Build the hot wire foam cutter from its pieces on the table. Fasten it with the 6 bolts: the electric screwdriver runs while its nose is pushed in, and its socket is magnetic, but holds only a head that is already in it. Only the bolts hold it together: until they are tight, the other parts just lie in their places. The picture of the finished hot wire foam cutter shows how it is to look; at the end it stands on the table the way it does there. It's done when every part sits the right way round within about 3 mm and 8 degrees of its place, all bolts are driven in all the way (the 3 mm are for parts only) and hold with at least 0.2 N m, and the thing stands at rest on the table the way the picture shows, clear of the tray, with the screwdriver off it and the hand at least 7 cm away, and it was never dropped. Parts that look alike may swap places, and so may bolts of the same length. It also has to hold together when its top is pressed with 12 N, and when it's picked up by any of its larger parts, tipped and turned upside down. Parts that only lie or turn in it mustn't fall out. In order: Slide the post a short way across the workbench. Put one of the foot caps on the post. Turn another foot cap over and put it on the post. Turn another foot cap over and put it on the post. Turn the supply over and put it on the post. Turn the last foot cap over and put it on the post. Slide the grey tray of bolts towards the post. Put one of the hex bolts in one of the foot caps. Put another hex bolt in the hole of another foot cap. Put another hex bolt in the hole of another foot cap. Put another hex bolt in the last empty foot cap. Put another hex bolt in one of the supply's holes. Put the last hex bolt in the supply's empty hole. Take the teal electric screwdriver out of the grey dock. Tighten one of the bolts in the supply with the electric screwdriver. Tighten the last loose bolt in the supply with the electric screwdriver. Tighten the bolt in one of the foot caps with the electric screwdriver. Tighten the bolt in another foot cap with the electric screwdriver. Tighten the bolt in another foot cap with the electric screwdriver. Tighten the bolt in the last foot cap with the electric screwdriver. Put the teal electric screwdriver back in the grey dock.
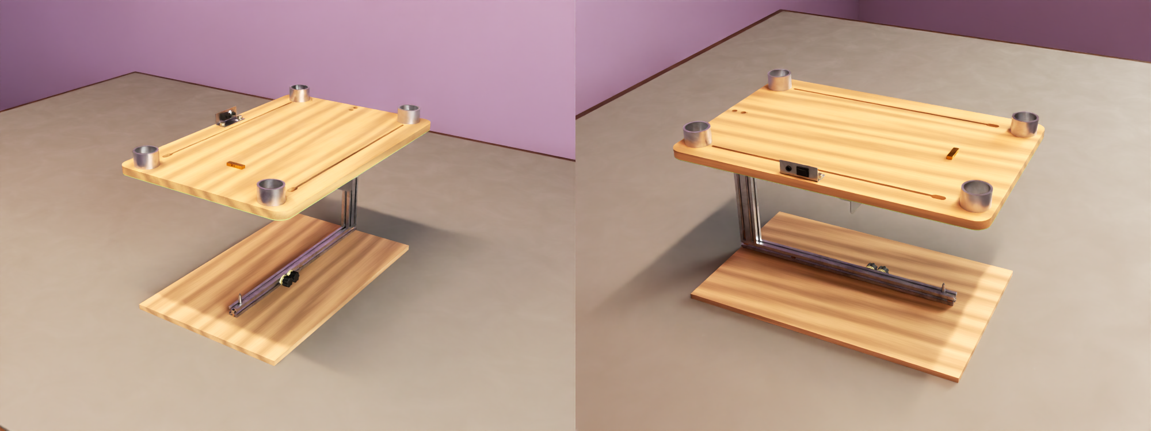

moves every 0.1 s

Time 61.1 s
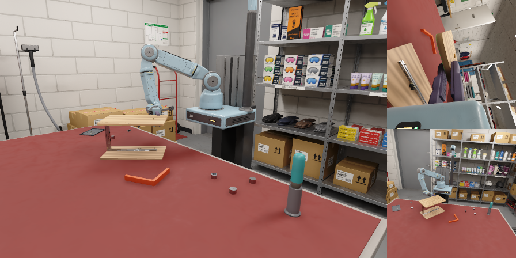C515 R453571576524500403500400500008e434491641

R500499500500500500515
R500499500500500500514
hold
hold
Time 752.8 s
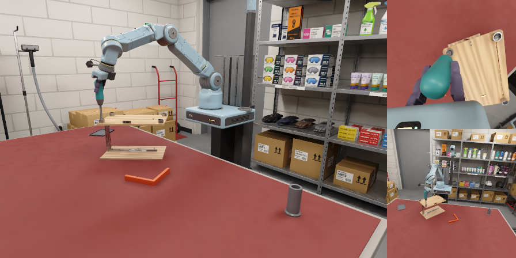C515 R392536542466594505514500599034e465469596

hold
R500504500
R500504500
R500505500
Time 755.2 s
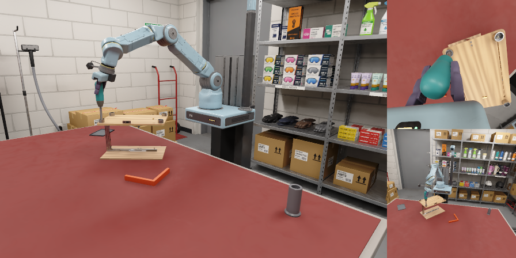C515 R392538542465594505514500599034e464469596

R500506499
hold
hold
R499506500
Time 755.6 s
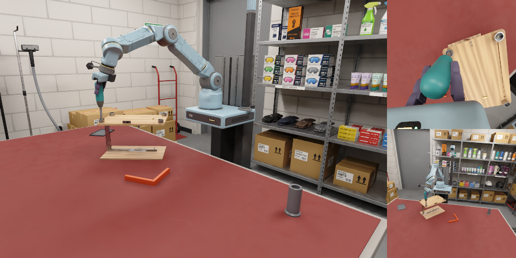C515 R392538541465594505514500599034e464469596

hold
hold
hold
R500506500
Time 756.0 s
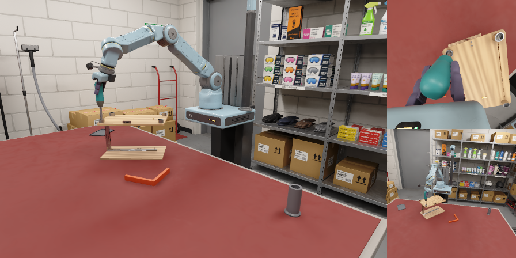C515 R392538542466594505514500599034e464469596

hold
hold
hold
hold
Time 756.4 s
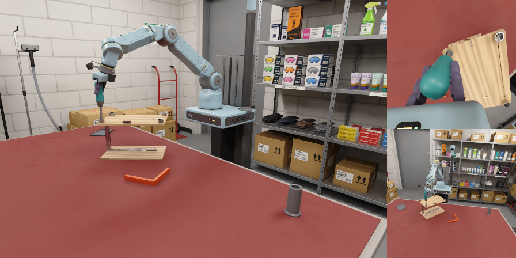C515 R392538542465594505514500599034e464469596

hold
hold
hold
hold
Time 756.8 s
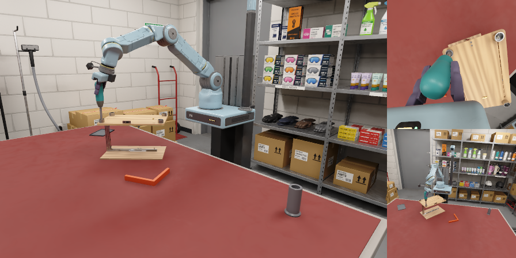C515 R392538542465594505514500599034e464469596

hold
hold
hold
hold
R500505499
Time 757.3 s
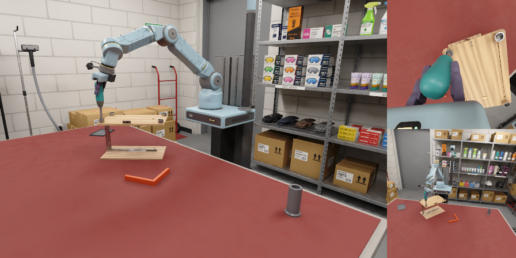C515 R392538542465594505514500599034e464469596

R500503499500499499500
R500501499500498499500
R501499500500497500500
R501498500500497500500
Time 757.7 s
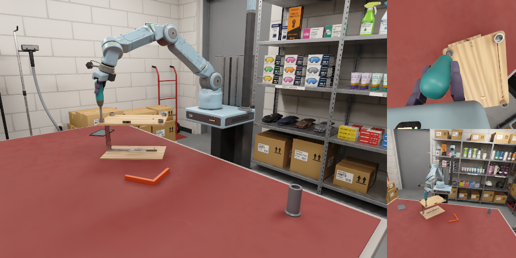C515 R392537542465594504511500599034e464469597

R500499500500498499500
R500499500
R500498500500499499500
hold
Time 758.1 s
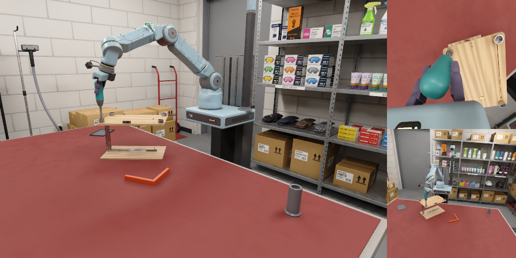C515 R392537541466594504509500600034e464469597

R500497500
R501496500
R501495500
R501495501
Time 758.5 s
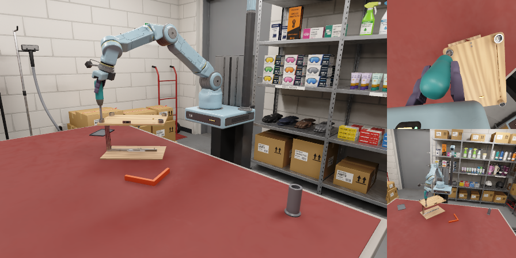C515 R392536541466594504509500600034e464469597

R501497501
hold
hold
hold
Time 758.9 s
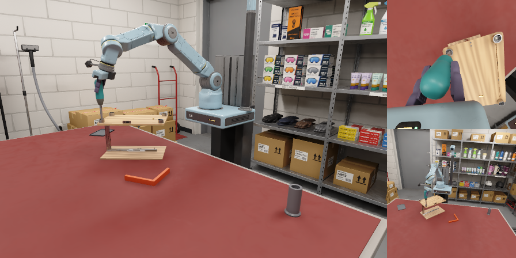C515 R392535542466594504509500600034e464468597

R500499500
hold
hold
hold
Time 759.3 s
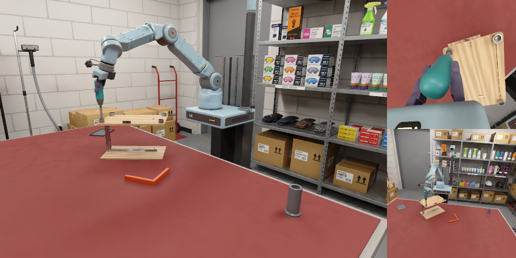C515 R392535542466594504509500600034e464468597

hold
hold
hold
hold
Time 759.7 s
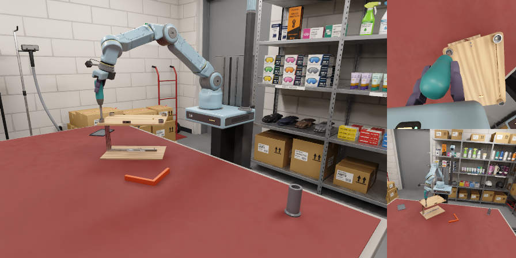C515 R392535542466594504509500600034e464468597

hold
hold
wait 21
R500495500
R500488500
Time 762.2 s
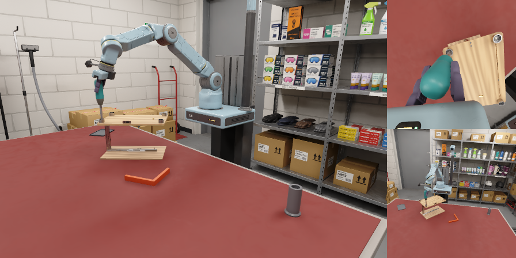C515 R392535542466594504509500600034e464468597

R500482500
R500479501
R500483506500502500500
R500488513500505501500
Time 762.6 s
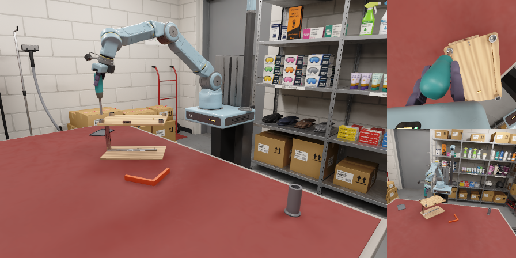C515 R392528542466594504510500599034e466466598

R501495524500510500500
R503499535500517500500
R503502545500522500500
R505504551500525500500
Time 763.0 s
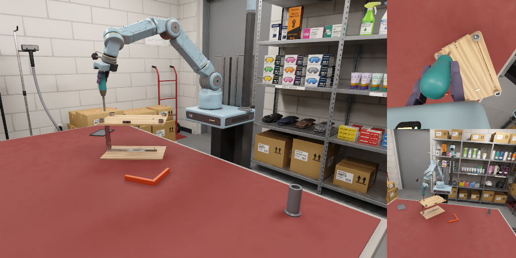C515 R393527554467594510529500596034e468460604

R505505550500524500500
R504506543500521500500
R503506530500514500500
R502506519500507500500
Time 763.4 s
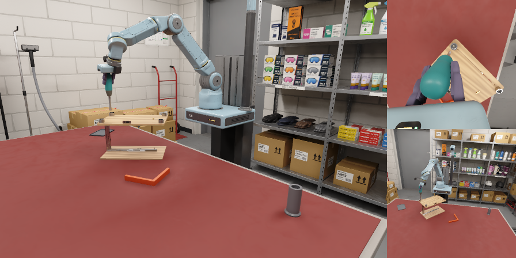C515 R395530574472594520558500581034e471454610

R501503510500503500500
R500500504
hold
hold
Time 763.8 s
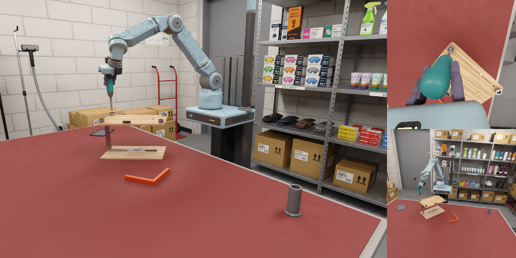C515 R395531578473594521562500579034e471454611

hold
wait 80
R498500501500500499500
R494501503499500496500
R489502505498500493500
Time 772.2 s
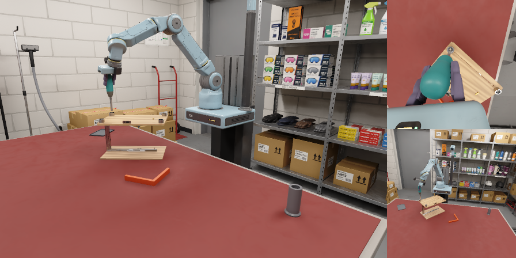C515 R394531578476595521562498579034e470455611

R487503505498500492500
R490505504499500494500
R496507502
R500504500
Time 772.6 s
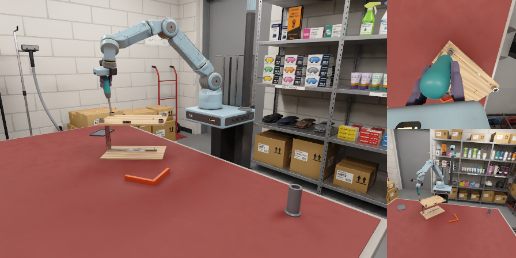C515 R390533580484597519561494579034e464459612

R501501500500500500500
hold
hold
hold
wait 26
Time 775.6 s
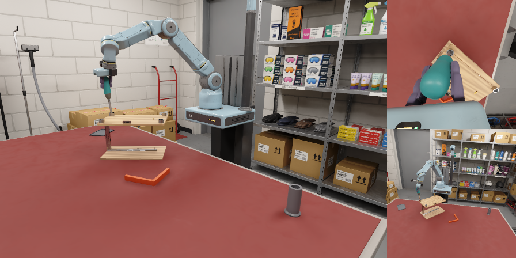C515 R390534580484597519561494579034e464459612

R499500500500499499500
R498500500
hold
hold
hold
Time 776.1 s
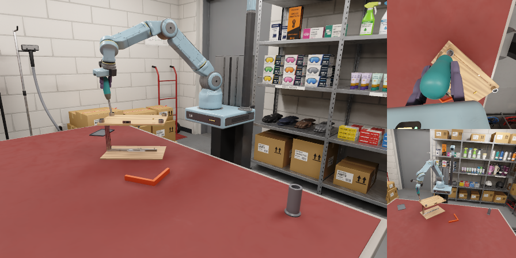C515 R390535580485597519561493579034e463460612

hold
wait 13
R501501500
R501503500
R501503500
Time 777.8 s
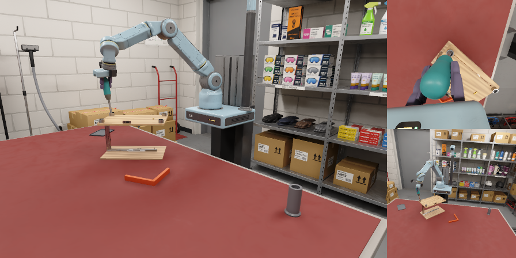C515 R390536580485597519560494579034e463460612

hold
hold
hold
hold
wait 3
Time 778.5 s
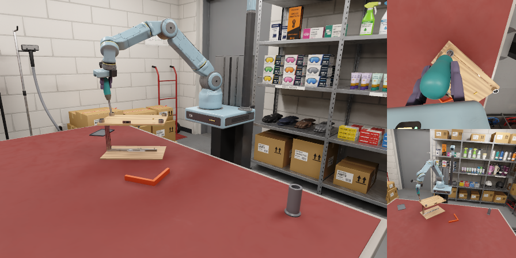C515 R390536580485597519561494579034e463460612

hold
R500502500
R500503500
R500504500
hold
R501504500
